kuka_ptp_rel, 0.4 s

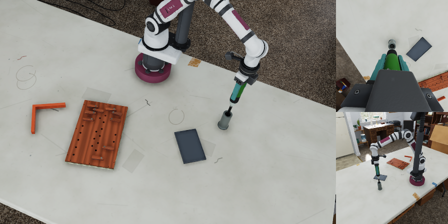R joints -69 26 86 -23 80 -23, 156 402 225, 0 0 -100, 93 -36 0, 34. Camera 1062 356 1255, -56 -13 -82, -37 92 11

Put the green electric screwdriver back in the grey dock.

PTP_REL {A1 -0.01, A2 2.68, A3 4.46, A4 3.06, A5 -8.84, A6 3.09}
GRIP(0.5)
